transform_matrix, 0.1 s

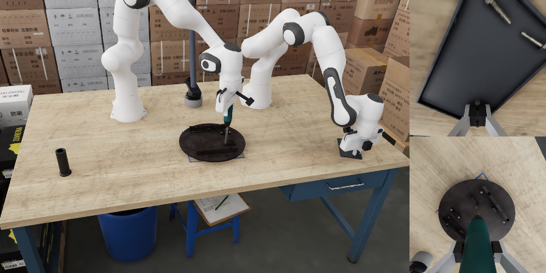R 448 45 204, 2 2 -100, 75 -67 0, 36. L 617 628 16, 0 0 -100, -12 99 0, 2. Camera 1710 -426 961, -80 23 -56, 26 97 4
right matrix: 0.667 0.745 0.015 0.448 0.745 -0.667 0.019 0.045 0.024 -0.002 -1.000 0.204; gripper: 0.036
left matrix: -0.993 -0.121 0.001 0.617 -0.121 0.993 -0.001 0.628 -0.001 -0.001 -1.000 0.016; gripper: 0.002

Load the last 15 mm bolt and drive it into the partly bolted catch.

right matrix: 0.667 0.745 0.011 0.447 0.745 -0.667 0.017 0.045 0.020 -0.003 -1.000 0.201; gripper: 0.027
left gripper: 0.000
